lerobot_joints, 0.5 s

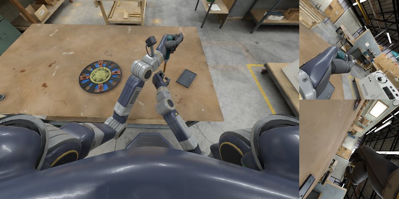R joints -8 -7 -27 111 -57 -39 -30, 495 -92 867, 80 -56 -21, 58 82 0, 7, tips 17 31 107, 18 63 108, 6 43 74, -10 40 65, -21 39 59. L joints -23 26 -11 101 16 -35 78, 520 -152 1068, 19 -98 -1, -98 -19 -8, 0, tips 34 -65 102, 20 -41 66, 5 -39 66, -9 -34 62, -22 -32 59. Torso joints 509. Base. Head 0 64. Camera 96 0 1349, 44 0 -90, 0 -100 0
{"right_j1.pos": -7.8, "right_j2.pos": -7.3, "right_j3.pos": -26.6, "right_j4.pos": 110.9, "right_j5.pos": -56.9, "right_j6.pos": -39.1, "right_j7.pos": -30.3, "right_grip.pos": 7, "right_thumb_x.pos": 17.2, "right_thumb_y.pos": 31.3, "right_thumb_z.pos": 106.8, "right_index_x.pos": 17.7, "right_index_y.pos": 62.8, "right_index_z.pos": 108.3, "right_middle_x.pos": 6.1, "right_middle_y.pos": 43.2, "right_middle_z.pos": 74.0, "right_ring_x.pos": -9.7, "right_ring_y.pos": 40.1, "right_ring_z.pos": 65.5, "right_little_x.pos": -21.3, "right_little_y.pos": 38.9, "right_little_z.pos": 59.3, "left_j1.pos": -22.7, "left_j2.pos": 26.3, "left_j3.pos": -11.4, "left_j4.pos": 101.2, "left_j5.pos": 16.0, "left_j6.pos": -35.2, "left_j7.pos": 78.2, "left_grip.pos": 0, "left_thumb_x.pos": 34.5, "left_thumb_y.pos": -65.2, "left_thumb_z.pos": 101.6, "left_index_x.pos": 20.4, "left_index_y.pos": -40.7, "left_index_z.pos": 65.6, "left_middle_x.pos": 5.4, "left_middle_y.pos": -39.0, "left_middle_z.pos": 66.1, "left_ring_x.pos": -9.3, "left_ring_y.pos": -33.9, "left_ring_z.pos": 61.7, "left_little_x.pos": -22.3, "left_little_y.pos": -32.4, "left_little_z.pos": 58.8, "t1.pos": 509.3, "forward.pos": 0.0, "left.pos": 0.0, "turn_left.pos": 0.0, "pan.pos": 0.0, "tilt.pos": 63.7}

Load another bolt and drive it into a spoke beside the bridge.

{"right_j1.pos": -2.6, "right_j2.pos": -2.3, "right_j3.pos": -19.3, "right_j4.pos": 117.6, "right_j5.pos": -24.3, "right_j6.pos": -52.7, "right_j7.pos": -42.9, "right_grip.pos": 0, "right_thumb_x.pos": 19.4, "right_thumb_y.pos": 47.9, "right_thumb_z.pos": 98.6, "right_index_x.pos": 21.1, "right_index_y.pos": 47.3, "right_index_z.pos": 100.1, "right_middle_x.pos": 6.2, "right_middle_y.pos": 43.1, "right_middle_z.pos": 69.0, "right_ring_x.pos": -9.6, "right_ring_y.pos": 40.1, "right_ring_z.pos": 61.2, "right_little_x.pos": -20.1, "right_little_y.pos": 39.9, "right_little_z.pos": 55.1, "left_j1.pos": -12.6, "left_j2.pos": 23.0, "left_j3.pos": -10.2, "left_j4.pos": 105.2, "left_j5.pos": 27.2, "left_j6.pos": -38.3, "left_j7.pos": 68.8, "left_grip.pos": 0, "left_thumb_x.pos": 34.2, "left_thumb_y.pos": -65.9, "left_thumb_z.pos": 101.6, "left_index_x.pos": 21.0, "left_index_y.pos": -47.0, "left_index_z.pos": 55.8, "left_middle_x.pos": 4.9, "left_middle_y.pos": -45.0, "left_middle_z.pos": 56.1, "left_ring_x.pos": -10.8, "left_ring_y.pos": -44.8, "left_ring_z.pos": 54.6, "left_little_x.pos": -22.9, "left_little_y.pos": -42.3, "left_little_z.pos": 49.0, "t1.pos": 509.4, "forward.pos": 0.0, "left.pos": 0.1, "turn_left.pos": 0.0, "pan.pos": -0.1, "tilt.pos": 63.6}
